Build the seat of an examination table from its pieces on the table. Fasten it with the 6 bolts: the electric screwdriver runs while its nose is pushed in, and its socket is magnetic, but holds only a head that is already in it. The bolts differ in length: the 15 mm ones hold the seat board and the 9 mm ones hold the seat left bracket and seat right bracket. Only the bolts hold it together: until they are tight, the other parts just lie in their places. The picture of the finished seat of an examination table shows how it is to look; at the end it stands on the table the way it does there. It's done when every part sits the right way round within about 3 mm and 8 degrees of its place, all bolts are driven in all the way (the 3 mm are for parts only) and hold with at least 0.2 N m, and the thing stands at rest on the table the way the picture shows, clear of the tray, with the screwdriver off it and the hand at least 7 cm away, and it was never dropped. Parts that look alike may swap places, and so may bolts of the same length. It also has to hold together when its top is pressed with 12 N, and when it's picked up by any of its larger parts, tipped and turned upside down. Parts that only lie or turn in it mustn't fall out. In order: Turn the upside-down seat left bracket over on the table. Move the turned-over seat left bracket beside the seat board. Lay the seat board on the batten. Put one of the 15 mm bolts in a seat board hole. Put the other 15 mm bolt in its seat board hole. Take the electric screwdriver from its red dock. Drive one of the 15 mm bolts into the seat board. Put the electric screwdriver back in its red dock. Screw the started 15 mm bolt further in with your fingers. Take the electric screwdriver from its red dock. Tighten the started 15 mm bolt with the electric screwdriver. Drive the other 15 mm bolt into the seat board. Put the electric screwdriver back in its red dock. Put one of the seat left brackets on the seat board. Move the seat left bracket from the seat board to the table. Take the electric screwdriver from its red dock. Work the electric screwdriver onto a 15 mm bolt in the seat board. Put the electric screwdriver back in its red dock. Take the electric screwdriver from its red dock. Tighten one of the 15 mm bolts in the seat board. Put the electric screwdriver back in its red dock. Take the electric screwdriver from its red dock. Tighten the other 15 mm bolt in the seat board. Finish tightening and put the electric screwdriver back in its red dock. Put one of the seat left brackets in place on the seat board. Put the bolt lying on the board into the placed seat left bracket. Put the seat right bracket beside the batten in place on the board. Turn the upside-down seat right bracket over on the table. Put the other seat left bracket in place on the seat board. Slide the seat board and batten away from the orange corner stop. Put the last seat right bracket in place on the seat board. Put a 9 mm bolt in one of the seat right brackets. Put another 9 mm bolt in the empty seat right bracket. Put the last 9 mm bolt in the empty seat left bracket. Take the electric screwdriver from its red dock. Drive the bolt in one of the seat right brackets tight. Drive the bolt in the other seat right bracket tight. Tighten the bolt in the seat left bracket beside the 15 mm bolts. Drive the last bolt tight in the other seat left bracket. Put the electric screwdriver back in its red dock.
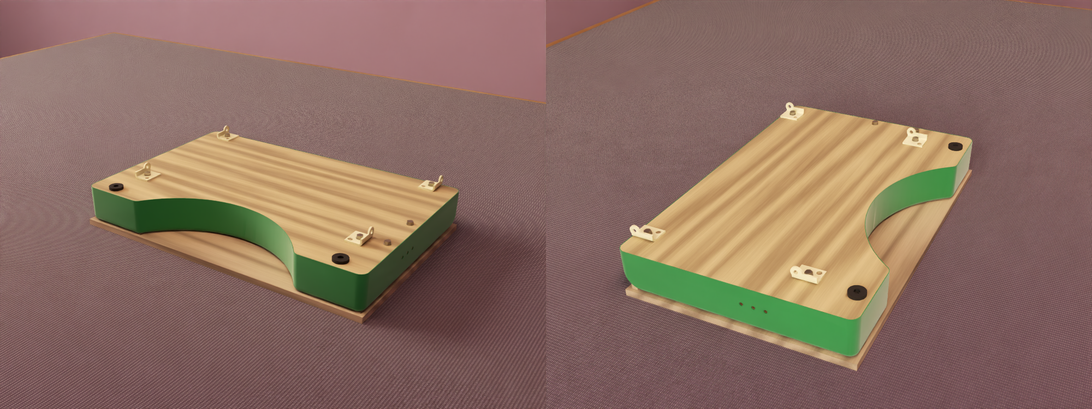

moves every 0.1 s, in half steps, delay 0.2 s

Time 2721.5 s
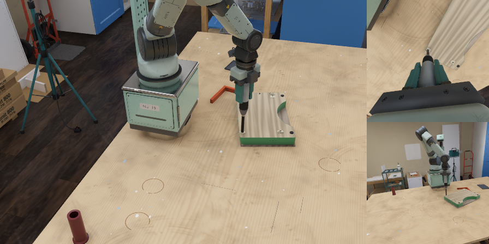C536 R542700556499600501581500559032e494581528

hold
hold
hold
hold
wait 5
R499504498
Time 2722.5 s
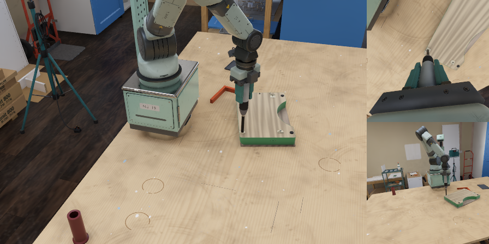C536 R542700556499600501581500559032e494581528

R499492498
R501478497
R512464498
R535458496
R574466493e525518487
R604482493
R616490493e574548480
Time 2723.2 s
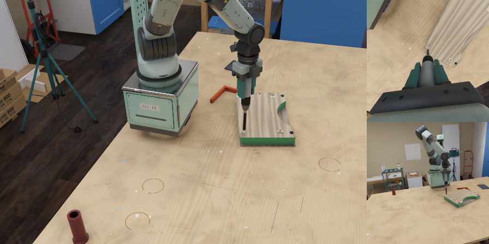C536 R546693555499600501581500559032e493581528

R616492493
R599494493
R580500493e552538497
R550514497
R521524499
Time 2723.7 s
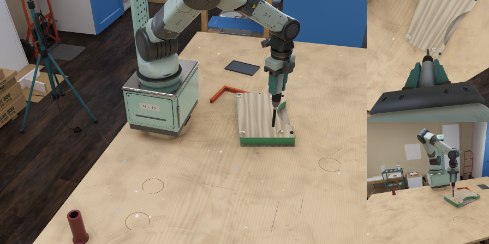C536 R574691553499600501581500559032e511592525

hold
R500504500499500498500
hold
hold
hold
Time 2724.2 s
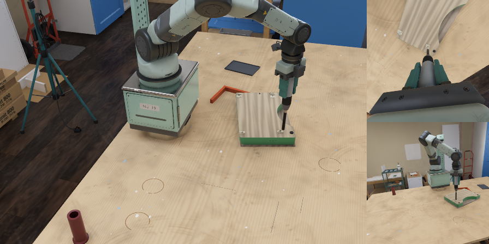C536 R578695553500600501581500559032e514594525

hold
R500498500
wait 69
R499500503
R498502505
R496506508
R496506508
R497506510
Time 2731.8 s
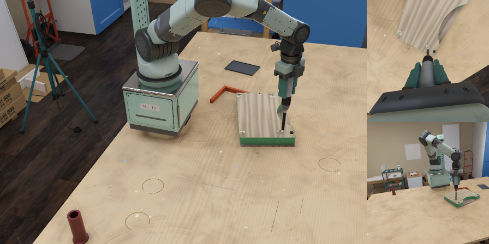C536 R578695554500600500581500559032e514594525

R497504510
R497502510
R498502505
R499502503
R498504501
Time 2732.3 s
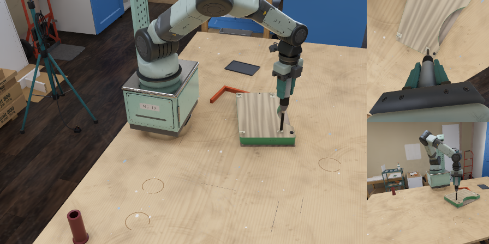C536 R577697556500600500581500559032e515594526

hold
R500502500
R499500498
R501500496
R500500494
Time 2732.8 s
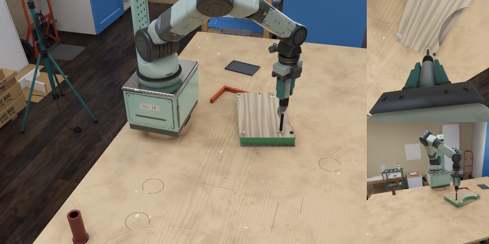C536 R577698556500600501581500559032e515595526

hold
R499498498
hold
hold
hold
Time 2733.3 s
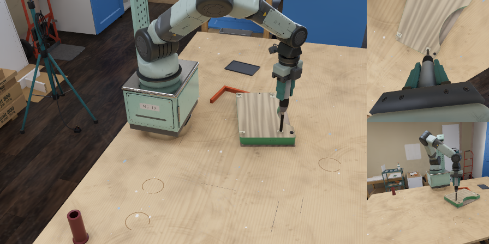C536 R577698555500600501581500559032e515595526

R501500502
R501502502
R500504500
hold
R500498500500500500500
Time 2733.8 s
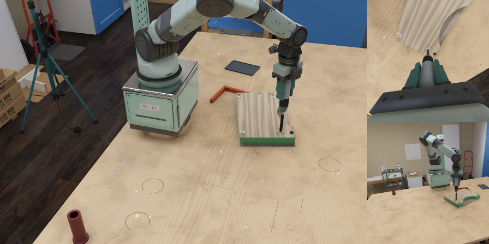C536 R577698556500600500581500559032e515595526

hold
hold
hold
hold
hold
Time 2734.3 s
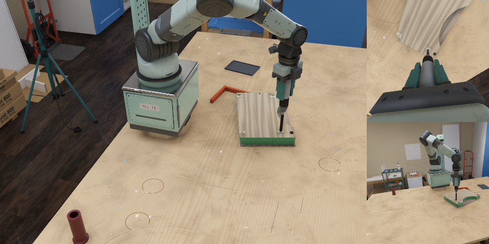C536 R577698556500600500581500559032e515595526

hold
hold
hold
hold
R500500500
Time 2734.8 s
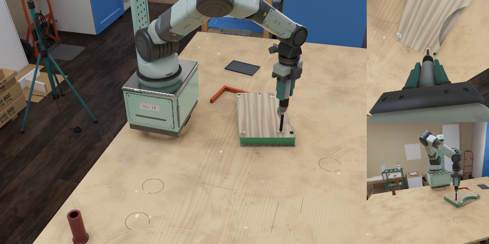C536 R577698556500600500581500559032e515595526

R500508500
R500514500
R500508500
R499498498
hold
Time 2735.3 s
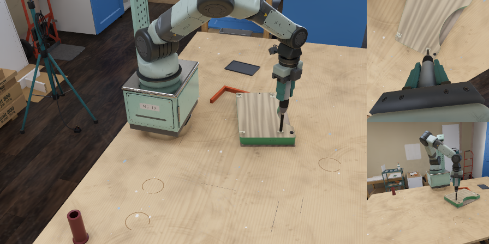C536 R577699556500600501581500559032e516595526

R497502499
R498502501
hold
hold
hold
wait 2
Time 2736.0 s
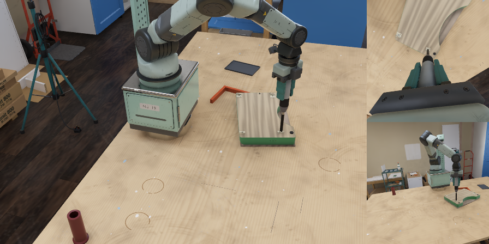C536 R577698555500600500581500559032e515595526

hold
R497500499
R497498499
hold
R500498500
R500500500
hold
R500502500
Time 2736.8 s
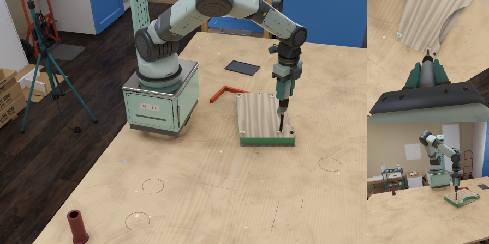C536 R577698555500600501581500559032e515595526

R500504500
R500506500
R500506500
R500498500
hold
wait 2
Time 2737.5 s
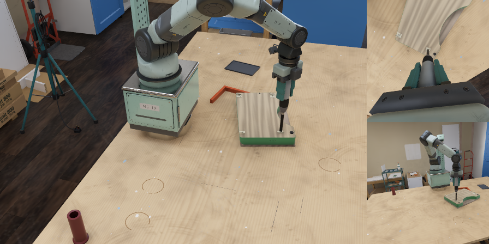C536 R577698555500600500581500559032e515594526

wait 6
R500506500
R499516498
R499514498
R499500498
R497496499
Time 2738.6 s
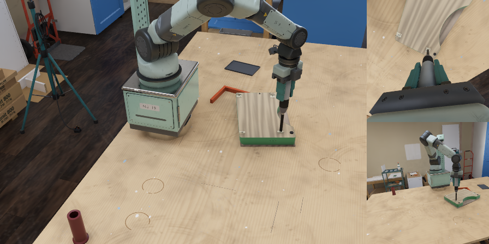C536 R577699555500600501581500559032e515595526

hold
hold
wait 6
R498502501
R498500501
R498498501
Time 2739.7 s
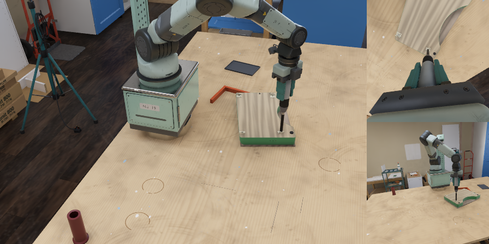C536 R577698555500600500581499559032e515594526

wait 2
R500500500
R499502498
R500504500
R500506500
R500506500
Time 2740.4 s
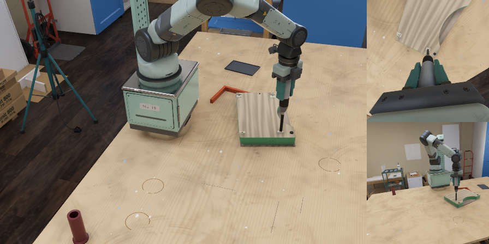C536 R577698555500600501581500559032e515594526

R500498500
hold
hold
hold
hold
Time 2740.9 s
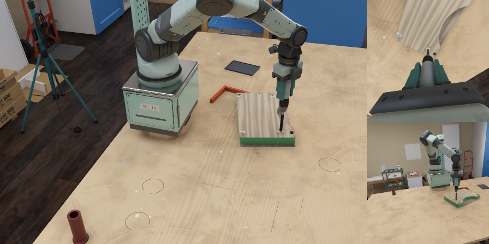C536 R577698555500600501581500559032e515594527

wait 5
R500502500
R500506500
R500510500
R500512500
R500510500
R499510498
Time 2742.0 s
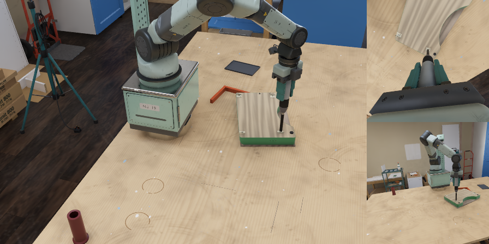C536 R577699556500600500581500559032e516595527

hold
hold
hold
hold
hold
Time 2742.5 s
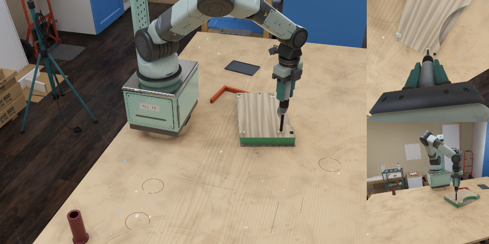C536 R577699555500600500581500559032e516595527

hold
hold
hold
hold
R498510501
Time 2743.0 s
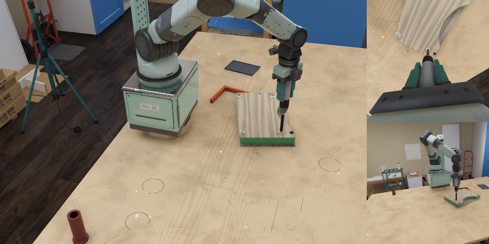C536 R577699555500600500581500559032e516595527

hold
R496512501
R496506501
hold
hold
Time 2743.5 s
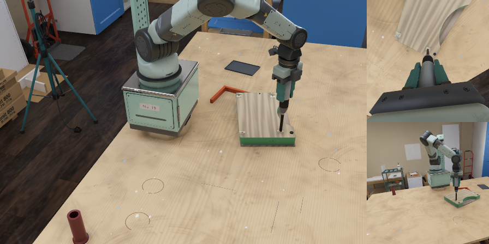C536 R577700555500600500581500559032e516595527

R498508501
hold
hold
hold
hold
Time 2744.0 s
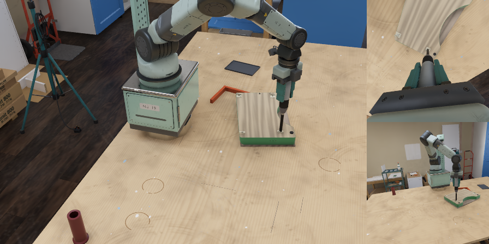C536 R577700555500600500581500559032e516595527

hold
hold
hold
hold
hold
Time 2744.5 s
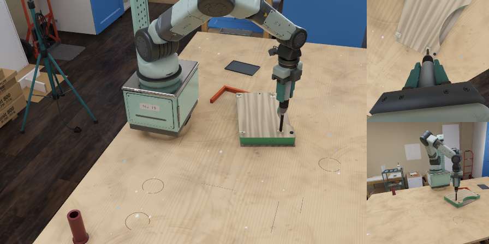C536 R577700555500600500581500559032e516595527

R500508500
hold
R498508501
hold
hold
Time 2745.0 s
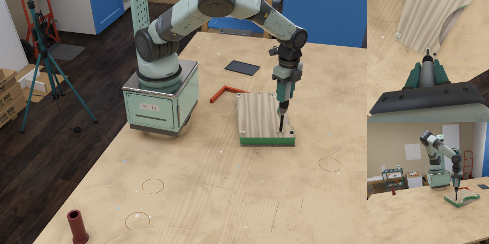C536 R577700555500600500581500559032e516595527

R498508501
hold
hold
hold
hold
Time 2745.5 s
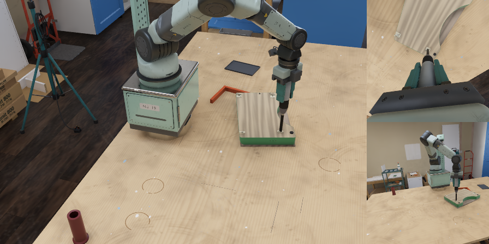C536 R577700555500600500581500559032e516595527

hold
hold
hold
hold
hold
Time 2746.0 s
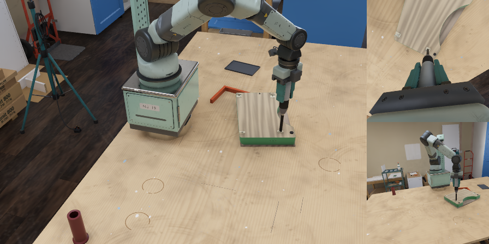C536 R577700555500600500581500559032e516595527

hold
hold
hold
hold
hold
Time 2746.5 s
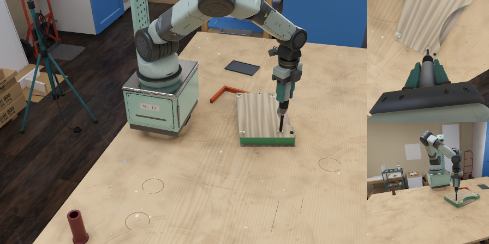C536 R577700556500600500580500560032e516595527

hold
hold
R498508501
hold
hold
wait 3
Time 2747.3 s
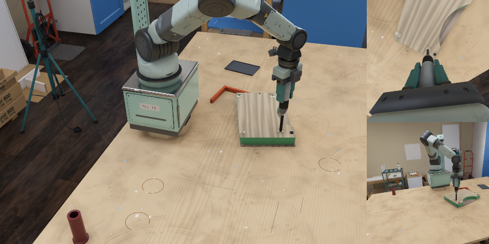C536 R577700555500600500581500559032e516595527

hold
hold
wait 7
R497506499
R498496501
R498484501
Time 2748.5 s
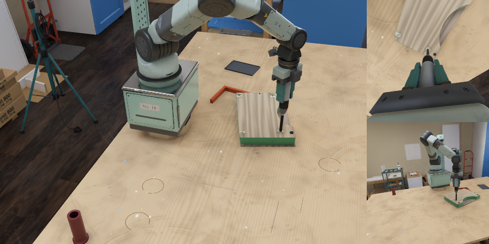C536 R577700555500600500581500559032e516595527

R500470513501498502500
R503458527501494502500
R508464559500484500500e510490522
R510480590499476498500
R509490611500472500500
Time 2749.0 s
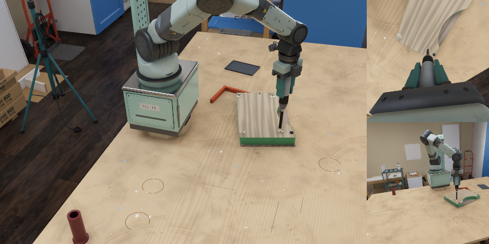C536 R577694559499600500579500561032e516592530

R508490614500472500500e544504546
R508490618502472499500
R510492617502472499500
R511494617500472500500e552518558
R512494619500470500500
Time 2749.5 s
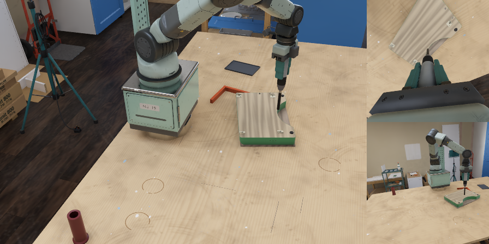C536 R579692587500600500562500579032e527593542

R511496609500474500500
R510500590500478500500e539522552
R507512561502486499500
R502522529502492499500
R501518508
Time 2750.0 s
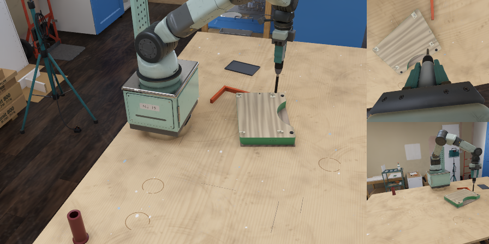C536 R582692614499600500542500591032e539599556

hold
hold
R500498500
hold
hold
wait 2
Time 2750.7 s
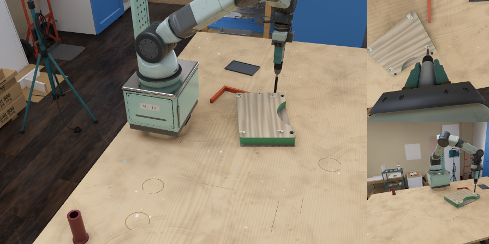C536 R582695616500600501540500591032e540600556

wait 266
R498502507
R497504516
R497506520
R496504518
R498502511
hold
hold
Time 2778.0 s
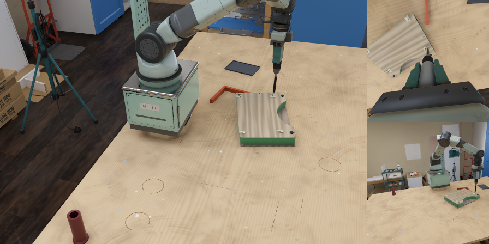C536 R582696620500600501540500591032e541601559

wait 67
R498498494
R498500488
R497500484
R497500484
R496500489
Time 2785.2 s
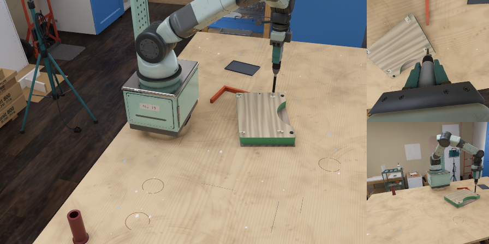C536 R581696619500600501540499592032e540601558

R495502493
R497502499
R500502500
hold
hold
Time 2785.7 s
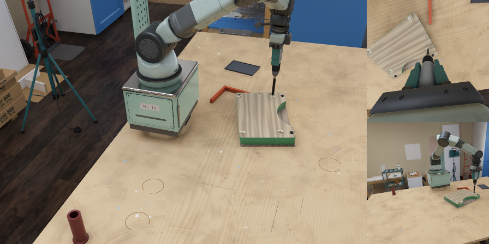C536 R580697617500600501540500591032e540600557

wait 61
R500500500
R501500502
R501500502
hold
R500500500
hold
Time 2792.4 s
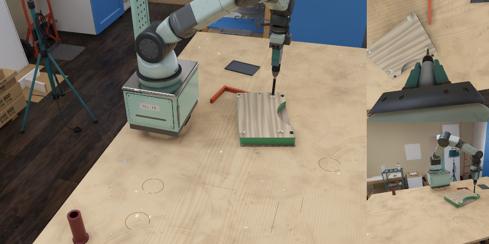C536 R581698617500600501540499591032e540600557

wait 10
R500500500
hold
hold
hold
hold
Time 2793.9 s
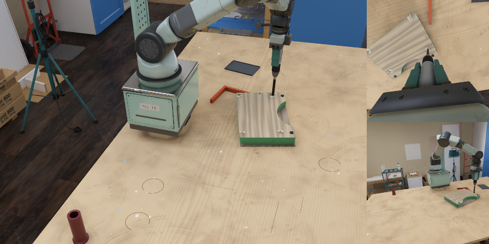C536 R581698617499600500540500591032e540601557

hold
hold
hold
hold
hold
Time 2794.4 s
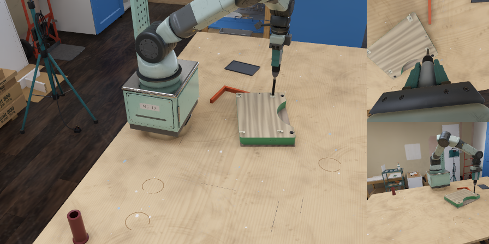C536 R581698617499600501540500591032e540601557

hold
hold
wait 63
R499498498
hold
R501498497
